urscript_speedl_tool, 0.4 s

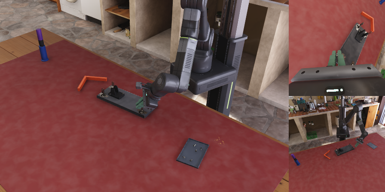R -27 872 1134, -53 78 33, -6 -42 90, 6. Base. Camera 971, 0 59 81, 100 0 0

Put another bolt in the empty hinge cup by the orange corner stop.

speedl(in_tool([0.111, 0.142, 0.123, 0.02, -0.64, 0.29]), a=5)
rq_move(255)
set_base([0.000, 0.000, 0.000])
